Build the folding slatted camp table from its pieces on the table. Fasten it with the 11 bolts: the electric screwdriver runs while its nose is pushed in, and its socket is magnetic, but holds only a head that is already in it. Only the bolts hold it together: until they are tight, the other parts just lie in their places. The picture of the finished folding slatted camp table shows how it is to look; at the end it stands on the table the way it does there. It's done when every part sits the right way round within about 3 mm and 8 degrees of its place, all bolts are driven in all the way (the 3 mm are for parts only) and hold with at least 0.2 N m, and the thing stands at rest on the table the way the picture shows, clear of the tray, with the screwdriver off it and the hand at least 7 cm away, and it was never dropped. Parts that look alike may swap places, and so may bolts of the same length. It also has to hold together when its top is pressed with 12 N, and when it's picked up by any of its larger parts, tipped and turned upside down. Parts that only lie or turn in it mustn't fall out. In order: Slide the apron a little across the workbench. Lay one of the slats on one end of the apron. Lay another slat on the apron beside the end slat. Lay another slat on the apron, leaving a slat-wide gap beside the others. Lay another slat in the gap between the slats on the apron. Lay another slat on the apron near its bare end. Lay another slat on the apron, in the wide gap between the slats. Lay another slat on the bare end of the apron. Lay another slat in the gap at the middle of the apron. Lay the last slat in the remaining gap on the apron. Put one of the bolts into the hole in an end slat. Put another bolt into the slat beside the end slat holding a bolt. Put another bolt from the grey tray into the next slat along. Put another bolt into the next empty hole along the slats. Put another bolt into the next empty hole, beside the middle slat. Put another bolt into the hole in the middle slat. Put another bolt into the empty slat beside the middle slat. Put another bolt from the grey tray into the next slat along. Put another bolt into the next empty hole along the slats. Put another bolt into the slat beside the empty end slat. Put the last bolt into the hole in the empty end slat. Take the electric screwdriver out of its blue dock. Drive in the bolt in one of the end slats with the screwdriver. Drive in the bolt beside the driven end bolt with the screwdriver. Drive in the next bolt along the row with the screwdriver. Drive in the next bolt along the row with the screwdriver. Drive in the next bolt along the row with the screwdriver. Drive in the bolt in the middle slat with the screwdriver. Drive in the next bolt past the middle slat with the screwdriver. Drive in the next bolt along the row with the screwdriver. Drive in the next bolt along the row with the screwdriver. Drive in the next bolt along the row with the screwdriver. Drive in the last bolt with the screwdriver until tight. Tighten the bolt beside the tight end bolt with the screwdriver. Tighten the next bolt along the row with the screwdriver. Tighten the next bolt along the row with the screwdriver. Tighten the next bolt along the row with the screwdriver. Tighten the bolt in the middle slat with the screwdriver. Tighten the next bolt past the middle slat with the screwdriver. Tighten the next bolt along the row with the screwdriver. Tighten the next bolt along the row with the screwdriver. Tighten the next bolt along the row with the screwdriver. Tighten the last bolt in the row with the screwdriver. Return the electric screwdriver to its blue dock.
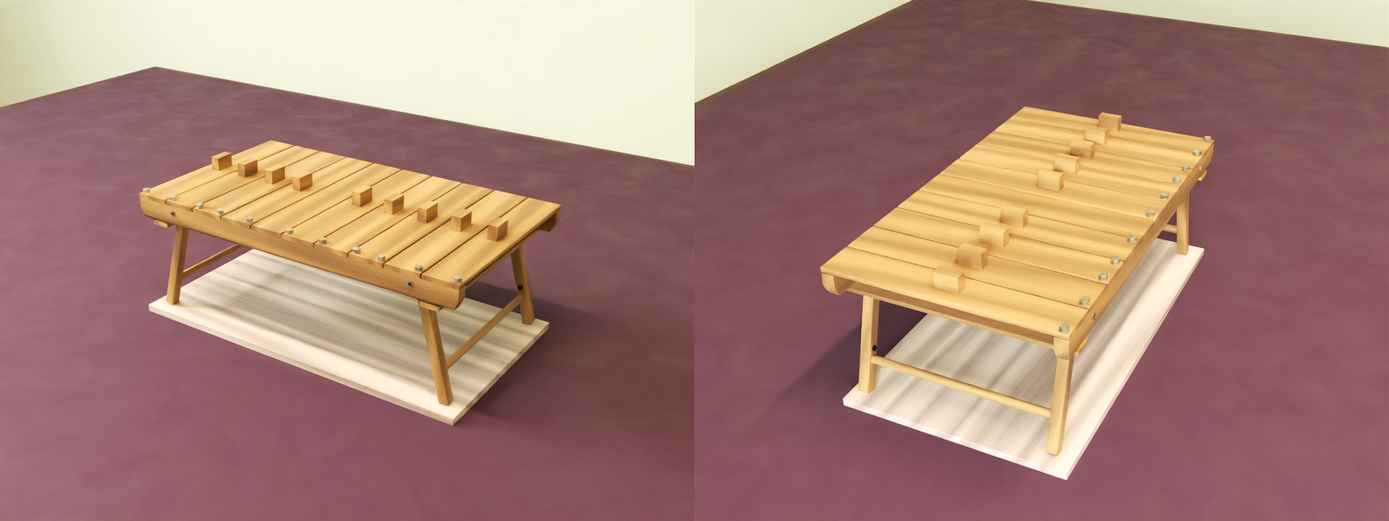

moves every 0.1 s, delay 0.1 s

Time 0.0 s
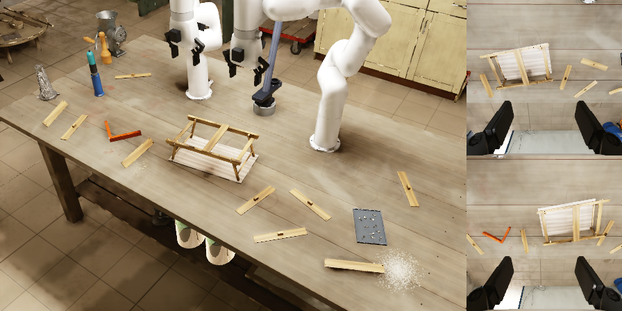C541 R460687601500600500583500444089e452642706 L512686566501600499582499443089e610642599

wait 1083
R498501501500501500487 L499502500500500500486
R494502504500503500500 L497507501
R486505510500507500474 L492515503500499500474
R476508516500512500500 L487525505500498500500
R467512521500517500469 L482533506500497500479
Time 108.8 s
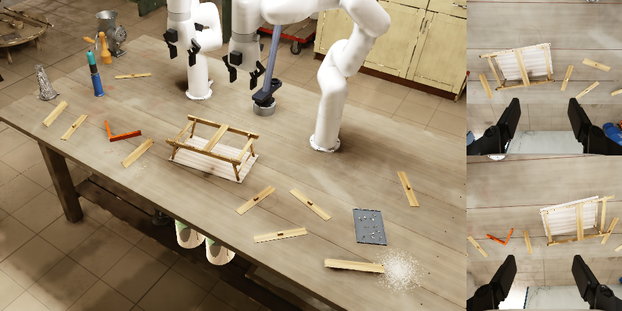C541 R454689605500600500577500436072e450643710 L509692567501600499583499445062e609641599

R460515524500521500500 L479541507500496500500
R455518526500524500476 L478546508500496500491
R453519525500525500500 L477549508500496500500
R454520524500525500483 L478548508500496501500
R455521522500525500500 L479548508500496501500
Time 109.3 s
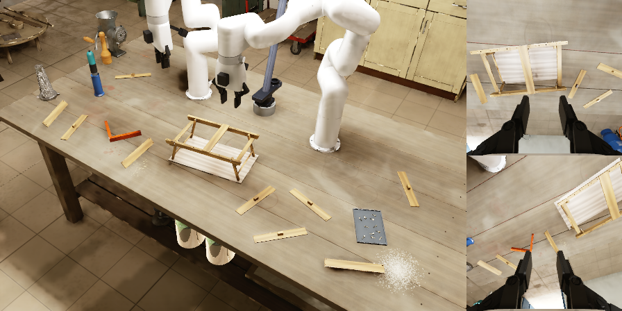C541 R432698617500600500545500411033e451646721 L498715571502600499587498450046e599641599

R455522523500525500491 L480548506499496501500
R457524524500524500500 L480549506500496501500
R459526526500524501500 L482545506500496501500
R461529528500524501500 L486542505500496501500
R464530530500523501500 L490535504
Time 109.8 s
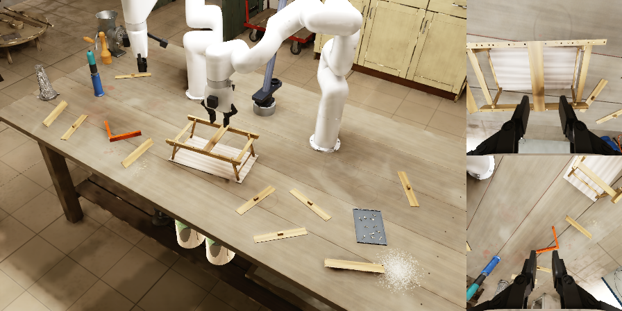C541 R410711630500600500503500400024e455648727 L488738574502600499590498457046e585642598

R467530531500523500500 L494526502
R469531531500522500500 L496516500500499501500
R469532531500522501500 L498510500
R470532530500520501500 L499504500
R473529525500518501500e502498496
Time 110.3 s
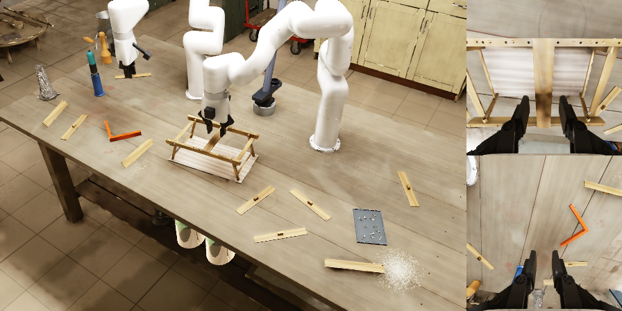C541 R393727645500600500464500407024e460648727 L486747574501600499591498458046e581642598

R478523518500514501500
R484517512500510500500
R491509507500505500500
R496504503500502501500
hold
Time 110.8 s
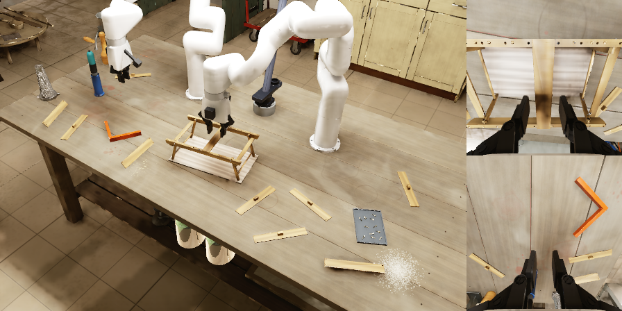C541 R386735652500600500450500413024e459647725 L487747574501600499591499458046e581642598

hold
hold
hold
R500500500
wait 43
L500501500500500500503
L500503500
L500505500500500500496
L500508500
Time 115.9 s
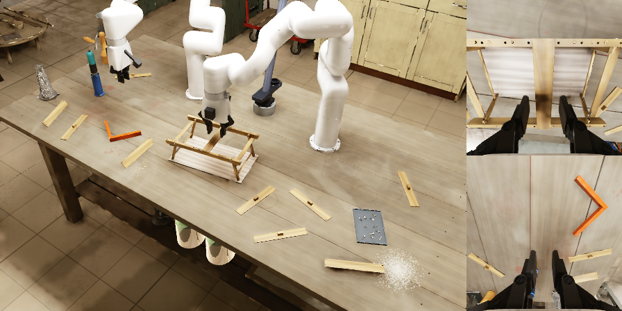C541 R386735651499600500450500413024e459647725 L486747574501600499591499458049e580643598

L499510500
L500512501
L499509501
L500507500
L500505500
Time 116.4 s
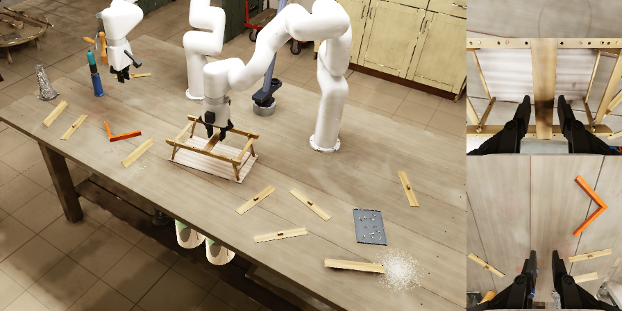C541 R386735651499600500450500413024e459647725 L486752575501600499591499458042e578643598

hold
hold
L500500500500500500460
L500499500500500500460
L500499500500500500460
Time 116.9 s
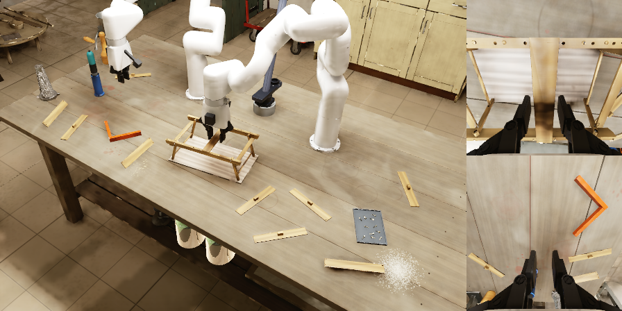C541 R386735651499600500450500413024e459647725 L486753575501600499591499458034e578643598

L500499500500500500466
hold
hold
hold
hold
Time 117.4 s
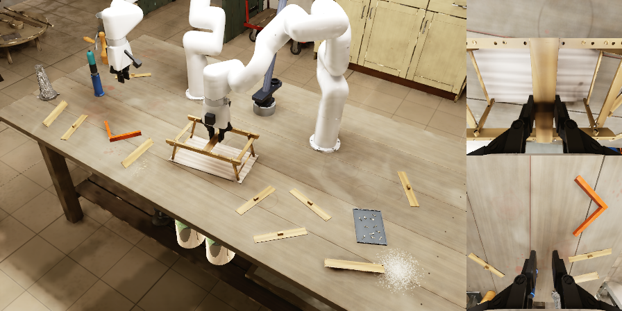C541 R386735651499600500450500413024e459647725 L486753575501600499591499458029e578643598

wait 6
L500498500
L499496499500499500500
L497493497500497500500
L494492494500493501500
L492492489500488501500
L490495485500484500500
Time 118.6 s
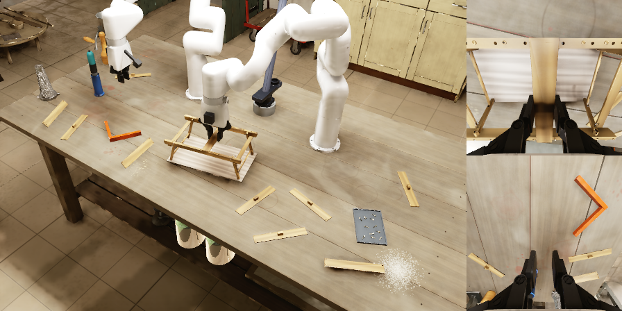C541 R386735651499600500450500413024e459647725 L485751572501600499594499467029e577643598

L486497481500480500500
L486500482500481500500
L488502484500484501500
L492503490500489501500
L496505495500494500500
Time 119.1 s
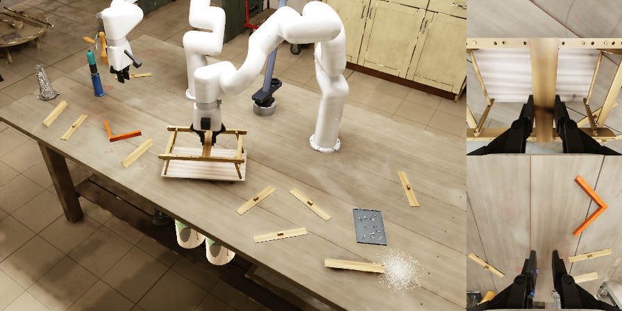C541 R386735651499600500450500413024e460647725 L479751564501600500600499496029e570646596

L498504498
L499503500
hold
hold
L499499500
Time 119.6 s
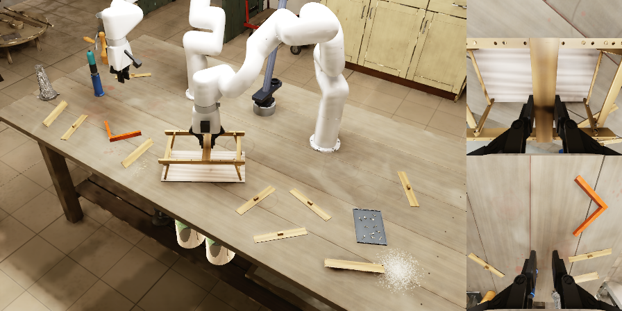C541 R386735651499600500450500413024e459647725 L478753564501600499600499498029e569646596

L499499500500499500500
hold
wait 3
L500500500500500500515
hold
hold
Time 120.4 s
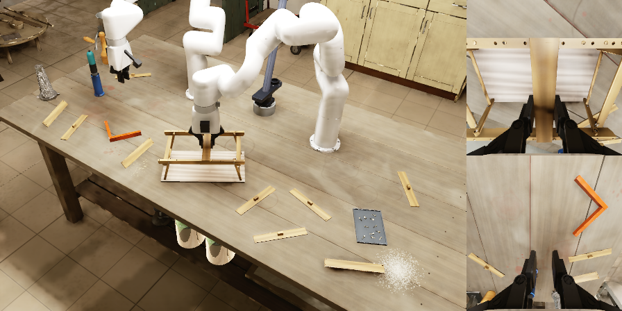C541 R386735651499600500450500413024e459647725 L478753564501600499600499499033e569646596

L501501500
hold
hold
hold
hold
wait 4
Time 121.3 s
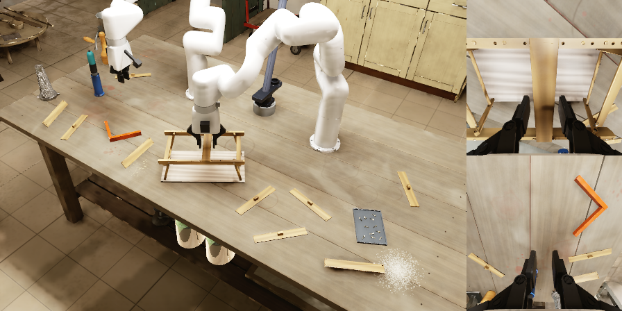C541 R386735651499600500450500413024e459647725 L478753564501600499600499499044e569646596

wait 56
L500499500
L500496500
L501492500500500500503
L501486499500498500503
L505484496500493500493
L509482490500486500500
L515484485500479500493
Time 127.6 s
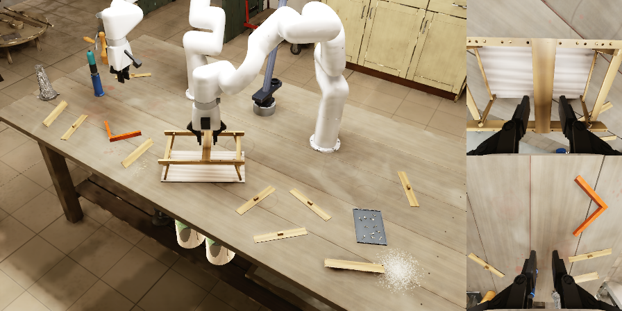C541 R386735651499600500450500413024e459647725 L479747563501600499600499505037e573645596

L520487480500471500500
L524489477500465500500
L526490474500462500497
L525491475500463500493
L526492475500463500500
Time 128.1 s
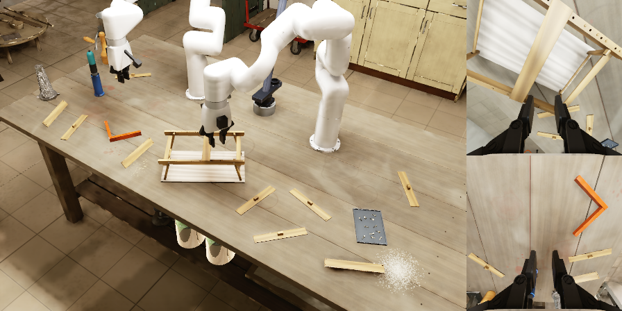C541 R386735651499600500450500413024e459647725 L490741552501600500582500557028e582642595

L527494474500461499500
L525494475500462500500
L525497475500462500500
L525499476500463500500
L524503477501463500503
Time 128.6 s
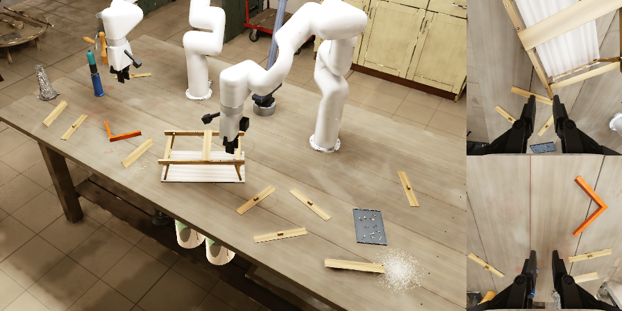C541 R386735651499600500450500413024e459647725 L503738539501600500528500596027e588641595

L524509477500463500500
L522518478500466500500
L521530480500468499494
L520538481500470500500
L520544482500470500500
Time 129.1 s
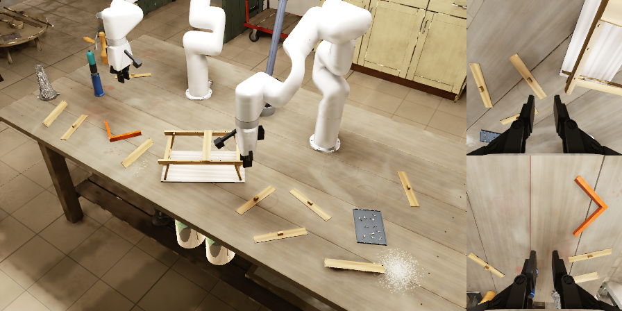C541 R386735651499600500450500413024e460647725 L514747528501600501467499594029e586642592

L518544483500474500500
L515542486500478500500e473507492
L511536490499484500500
L507526493499490501500
L503518497499496500500
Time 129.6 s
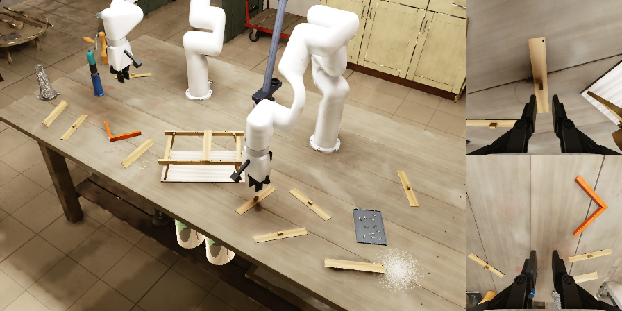C541 R386735651499600500450500413024e460647725 L522767521501600501433499574024e574645588

L501511499499499500500
L499505500
hold
L500500501500500500500
hold
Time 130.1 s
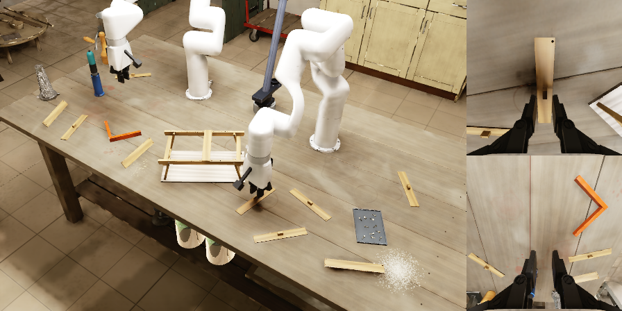C541 R386735651499600500450500413024e459647725 L523771520500600501431500573024e572646587

hold
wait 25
L500501500500500500503
L500505499500500500503
L499511499500500500496
L499513500
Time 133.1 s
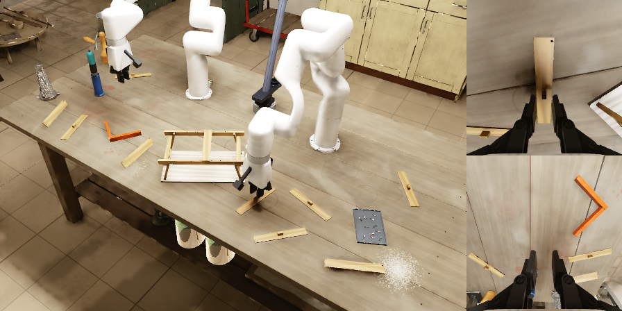C541 R386735651499600500450500413024e460647725 L523773520500600501431500573024e571647586

L499511500
L500508499
L500507499
L499504500
L500503499
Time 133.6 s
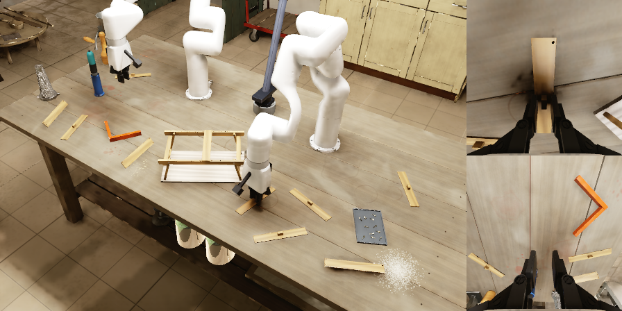C541 R386735651499600500450500413024e460647725 L522777520500600501431500573020e568649585

hold
hold
L500500500500500500480
hold
hold
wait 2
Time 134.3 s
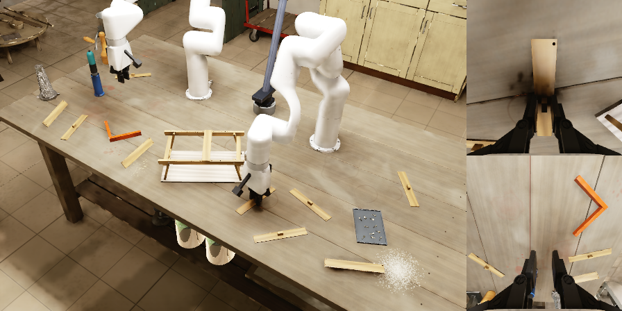C541 R386735651499600500450500413024e459647725 L522778520500600501431500573018e567649585

hold
hold
hold
hold
hold
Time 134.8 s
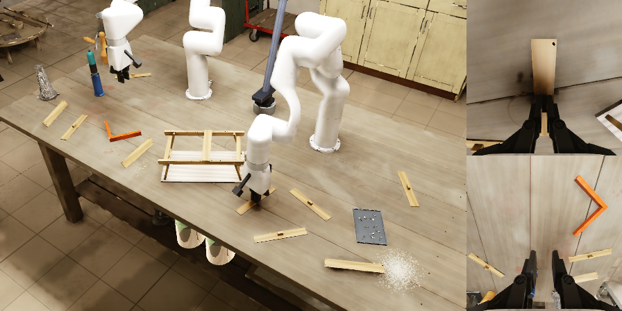C541 R386735651499600500450500413024e459647725 L522778520500600501431500573007e567649585

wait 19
L500499500
L500497500
L500493500
L499489501500501500500
L498484503500504500500
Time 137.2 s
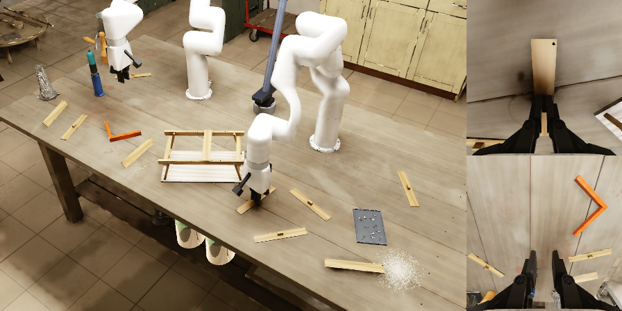C541 R386735651499600500450500413024e459647725 L522776520500600501431500573007e569648586

L497477507500510500500
L497471511500517500500
L495466517501525500500
L494463522501531500500
L493462524500535499500
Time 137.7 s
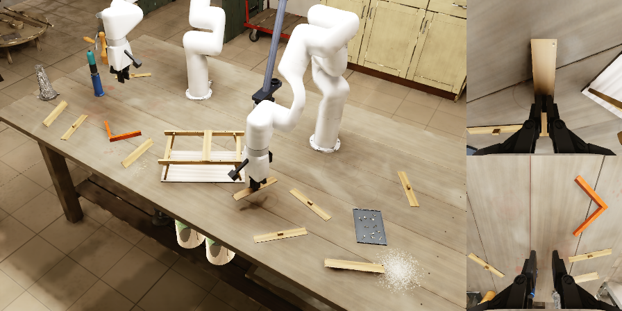C541 R386735651499600500450500413024e459647725 L520762526500600501455499589007e583643591

L493463523500535499500
L492463524501537499500
L492465524501536500500
L492472524501536500500
L493481524500536499500
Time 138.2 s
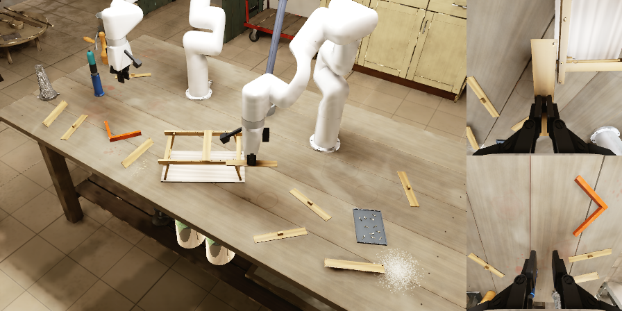C541 R386735651499600500450500413024e459647725 L517744538500600500516500599007e597641596

L493489524500537499500
L493496524500535500500
L494501524501535500500
L492501525501536500500
L493503524500535500500e505501497
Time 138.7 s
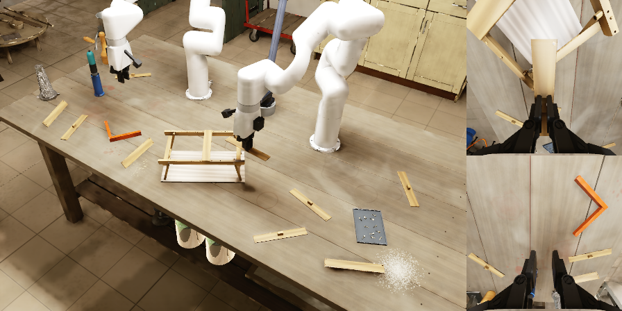C541 R386735651499600500450500413024e459647725 L513740550501600500572499569007e601641597

L493502523500535500500
L493503522500535500500
L493504521500532500500
L495507518500527500500
L496509514501521501500
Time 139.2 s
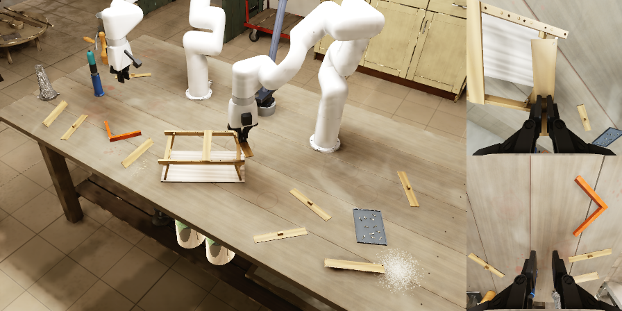C541 R386735651499600500450500413024e459647725 L510742561501600499599499515007e602641596

L498511508501512501500
L499511504500506500500
L500509502
L500506500
hold
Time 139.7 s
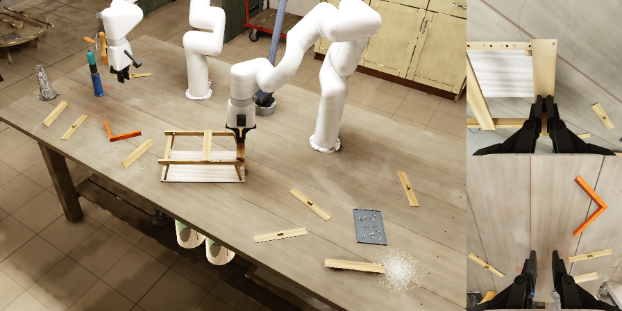C541 R386735651499600500450500413024e460647725 L509747565501600500600499499007e600641596

hold
hold
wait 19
L500501500
L500502499
L500503498
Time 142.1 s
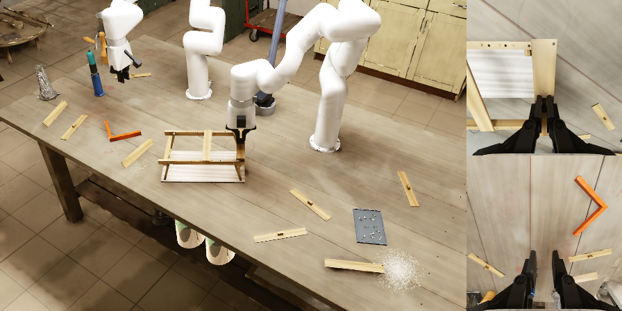C541 R386735651499600500450500413024e459647725 L509748564501600500600499499007e600641596

L500504498
L500504499
L500503500
L500502500
L500502500
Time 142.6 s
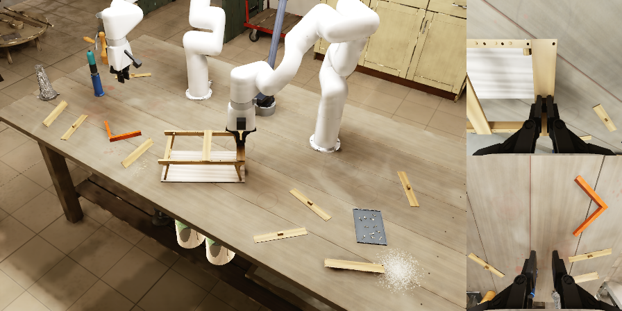C541 R386735651499600500450500413024e459647725 L509749564501600500600499499007e598641596

L500502500
L500502500500500500514
L500501500500500500510
hold
hold
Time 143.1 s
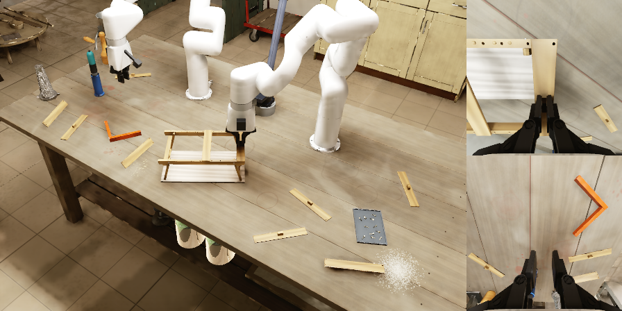C541 R386735651499600500450500413024e459647725 L509750564501600499600499499009e598641596

hold
hold
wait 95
L500498500
L500495500500500500504
L501489499
